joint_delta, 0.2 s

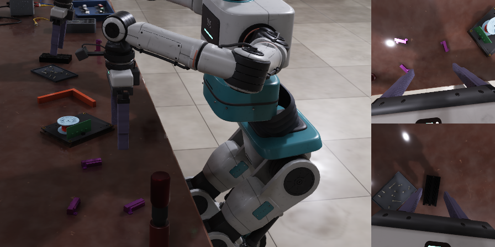R joints 95 55 -92 52 -91 83 14, 584 -536 47, 17 -6 -98, -29 -96 1, 72. L joints 112 64 -98 98 -79 100 -145, 450 360 123, 1 0 -100, 1 -100 0, 128. Torso joints 204. Base. Camera 589 1675 758, -20 -88 -42, -98 21 4

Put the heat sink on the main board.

R483500499509500482510500
